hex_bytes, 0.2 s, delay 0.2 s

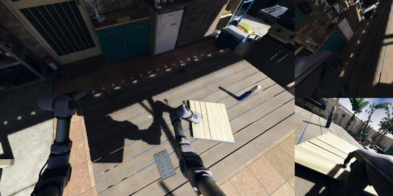R 374 818 283, 19 98 10, 96 -16 -24, 21, tips 16 22 108, 23 71 110, 5 45 63, -12 43 56, -28 40 50. L -385 606 317, 0 100 0, -17 0 -99, 30, tips 15 -15 109, 24 -78 109, 5 -44 74, -11 -40 66, -27 -38 59. Base. Head 0 60. Camera 1595, 0 87 50, 100 0 0

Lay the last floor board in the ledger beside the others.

800800800800800800EFD800800800800800800800800800800800800800800800800800800800800800AE9800800800800800800800800800800800800800800800800800800800800
